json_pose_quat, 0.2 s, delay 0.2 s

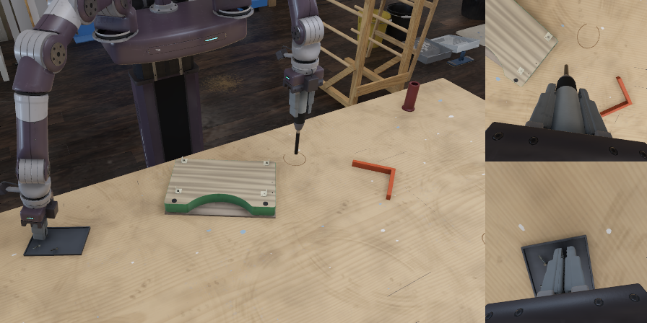R 362 -540 19, -9 -19 -98, -89 45 0, 6. L 472 188 253, 0 0 -100, 0 100 0, 32. Base. Camera 1332 -429 899, -70 36 -62, 46 89 -1
{"right": {"position": [0.362, -0.540, 0.019], "rotation": [0.089, 0.520, -0.848, 0.055], "gripper": 0.006}, "left": {"position": [0.472, 0.188, 0.253], "rotation": [0.001, 0.001, -1.000, 0.001], "gripper": 0.032}, "base": [0.000, 0.000, 0.000]}

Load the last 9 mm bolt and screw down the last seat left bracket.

{"right": {"position": [0.363, -0.539, 0.025], "rotation": [0.082, 0.524, -0.846, 0.049], "gripper": 0.021}, "left": {"position": [0.472, 0.188, 0.254], "gripper": 0.022}}
